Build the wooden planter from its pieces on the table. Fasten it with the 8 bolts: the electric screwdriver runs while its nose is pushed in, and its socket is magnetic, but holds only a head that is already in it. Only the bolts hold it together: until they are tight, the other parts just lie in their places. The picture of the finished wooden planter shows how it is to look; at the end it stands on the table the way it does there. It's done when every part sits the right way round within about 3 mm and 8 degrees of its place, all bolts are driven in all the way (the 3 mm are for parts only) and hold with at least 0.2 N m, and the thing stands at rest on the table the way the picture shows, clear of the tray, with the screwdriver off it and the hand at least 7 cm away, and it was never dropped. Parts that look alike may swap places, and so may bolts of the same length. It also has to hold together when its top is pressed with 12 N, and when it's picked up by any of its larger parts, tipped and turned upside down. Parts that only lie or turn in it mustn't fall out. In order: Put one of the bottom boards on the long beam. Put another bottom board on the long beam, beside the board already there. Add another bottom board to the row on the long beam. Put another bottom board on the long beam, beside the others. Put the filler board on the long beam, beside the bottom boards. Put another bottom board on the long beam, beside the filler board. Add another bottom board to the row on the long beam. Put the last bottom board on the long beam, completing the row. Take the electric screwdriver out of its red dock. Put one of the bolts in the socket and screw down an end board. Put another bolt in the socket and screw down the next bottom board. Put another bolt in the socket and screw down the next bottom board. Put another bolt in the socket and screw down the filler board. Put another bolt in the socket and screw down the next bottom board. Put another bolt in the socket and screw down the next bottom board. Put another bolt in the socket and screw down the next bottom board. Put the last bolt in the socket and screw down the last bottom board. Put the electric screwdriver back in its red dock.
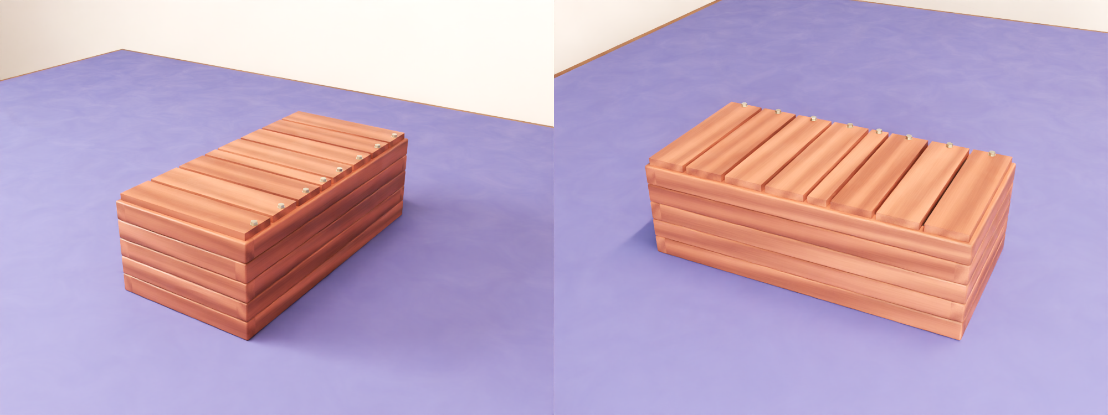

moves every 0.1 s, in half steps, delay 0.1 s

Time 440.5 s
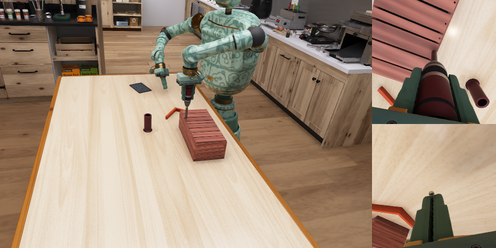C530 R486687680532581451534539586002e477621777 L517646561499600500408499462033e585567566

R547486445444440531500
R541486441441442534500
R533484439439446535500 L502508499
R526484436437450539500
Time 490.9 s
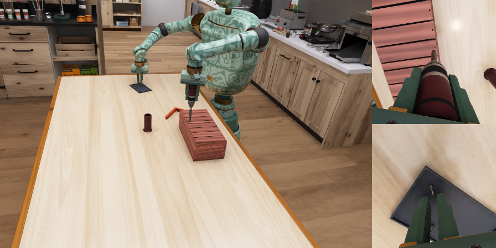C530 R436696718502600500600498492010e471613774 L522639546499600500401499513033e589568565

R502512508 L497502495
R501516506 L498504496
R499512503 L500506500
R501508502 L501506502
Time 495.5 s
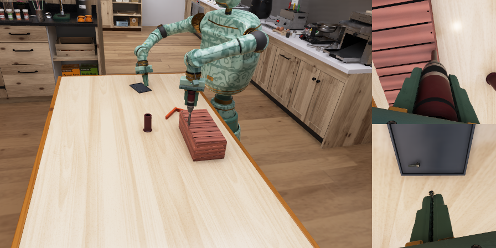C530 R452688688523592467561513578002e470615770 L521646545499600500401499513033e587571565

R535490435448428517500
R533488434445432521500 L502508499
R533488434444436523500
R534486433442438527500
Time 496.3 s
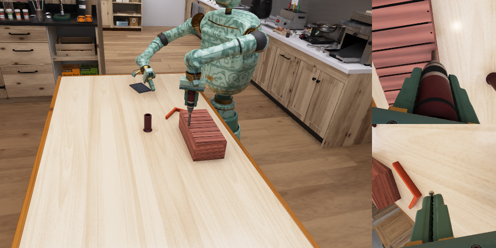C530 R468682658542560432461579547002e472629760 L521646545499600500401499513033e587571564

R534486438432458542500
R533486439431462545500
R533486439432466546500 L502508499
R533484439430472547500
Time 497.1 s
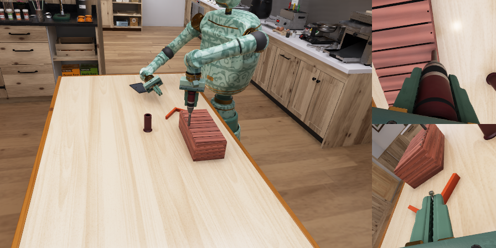C530 R481676636550520416418542461002e483647745 L521646545499600500401499513033e587571564

R515492469465494524500
R516492466467496523500
R518492465469498522500
R519490464467498523500
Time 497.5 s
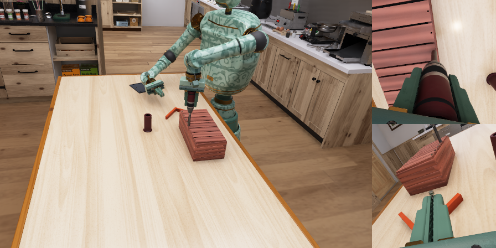C530 R483675630551509414415519451002e486651739 L521647545499600500401499513033e587571564

R521492463474498519500
R520494462483500514500
R516496471492500507500 L500508500
hold
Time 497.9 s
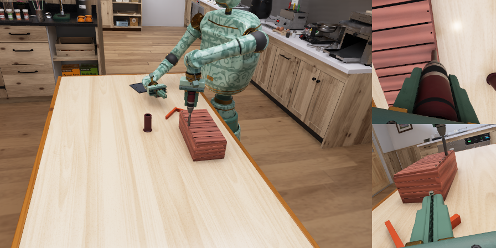C530 R488673622551500414414500449002e490654732 L521647545499600500401499513033e587571564

R501498497500500500500
hold
L501508502
hold
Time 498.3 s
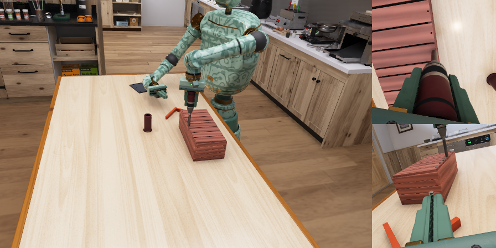C530 R488673622551500414414499449002e490654730 L521647545499600500401499513033e587572564

hold
hold
hold
hold
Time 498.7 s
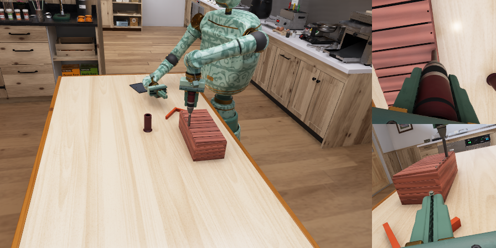C530 R488673622551500414414499449002e490654730 L521647545499600500401499513033e587572564

hold
L500508500
hold
hold
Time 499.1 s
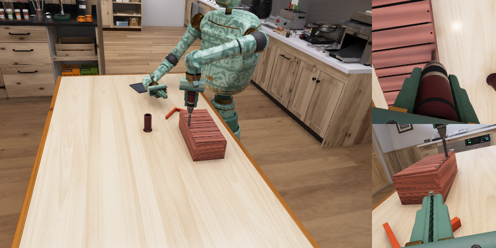C530 R488673622551500414414499449002e490654730 L521647545499600500401499513033e587572564

hold
hold
hold
hold
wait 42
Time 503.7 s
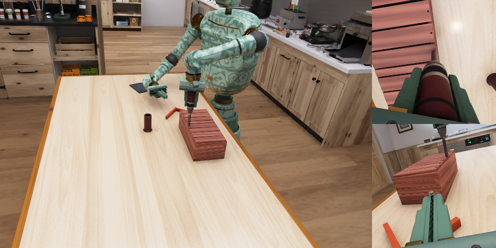C530 R488673622551500414414499449002e490654730 L521647545499600500401499513033e587572564

hold
hold
hold
L500498500
L500484500
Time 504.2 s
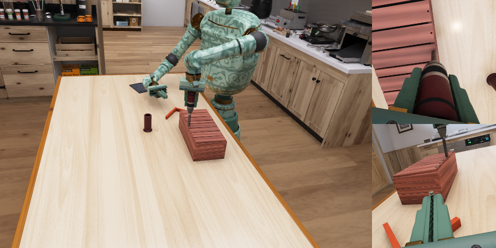C530 R488673622551500414414499449002e490654730 L521647545499600500401499513033e587571564

L498472505
L496454514
L487444534499506503500
L478452560500512500500
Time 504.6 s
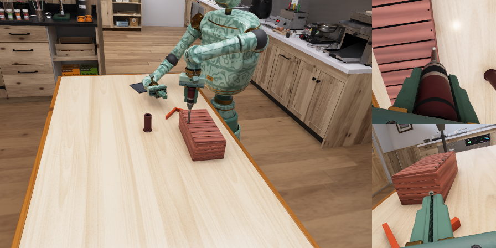C530 R488673621551500414414499449002e490654730 L520641547499600500401499514033e587569565

L469458576500522500500
L466462587500530500500
L466466592500532500500
L466470592500534500500e467472523
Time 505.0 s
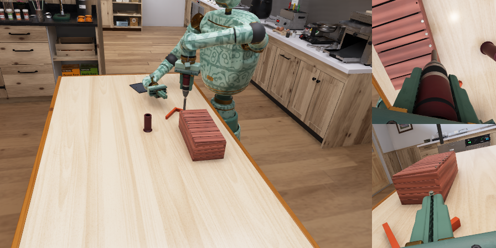C530 R488673621551500414414499449002e490654730 L514632563499600500405499531033e585563568

L464474593501534502500
L463478595501534502500
L463486595500534500500
L464494597500534500500
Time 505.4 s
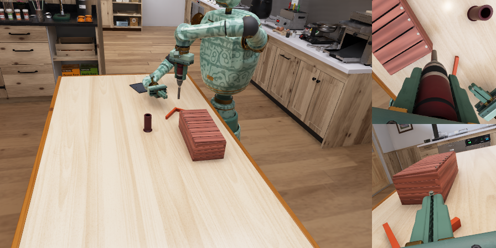C530 R488673621551500414414499449002e491653730 L505628585499600500417499556033e574558574

L464502597502534499500
L465510594503534501500
L465516594501534502500
L464520593500534500500
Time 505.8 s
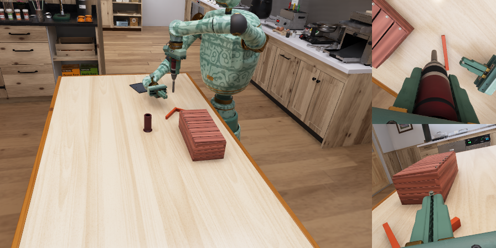C530 R488673621551500414414499449002e491653730 L498629603499600501432499573033e566558579

L466522587500528500500
L470528578501518502500
L479530557501510502500
L489532531
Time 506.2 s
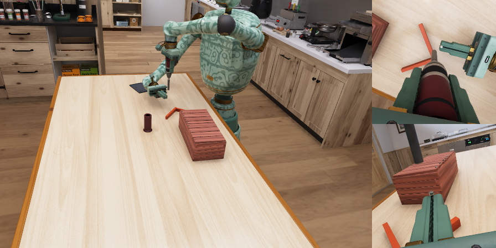C530 R488673621551500414414499449002e490653730 L491635621500600501446499584033e554561588

L497526511
L501512502
hold
hold
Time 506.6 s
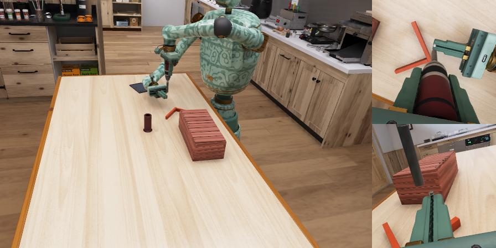C530 R488673621551500414414499449002e490653730 L490639623499600502447498585033e551564590

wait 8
L500498500
L495506496
L489514492
L489518492
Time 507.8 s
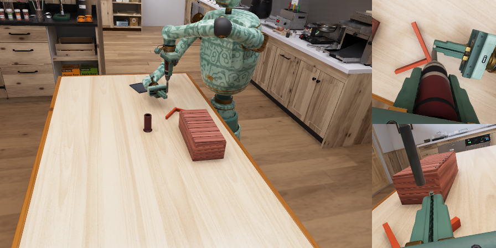C530 R488673621551500414414499449002e491653730 L489640623499600501447498585033e550565590

L495516496
R503498501 L499510498
L501508497
L502508499
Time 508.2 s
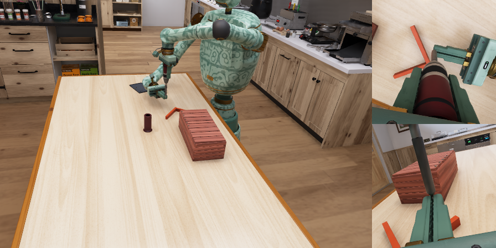C530 R488674622551501414414499449002e491653730 L488643622500600502447498585033e549567590

L502508499
L503506501
hold
L502504504
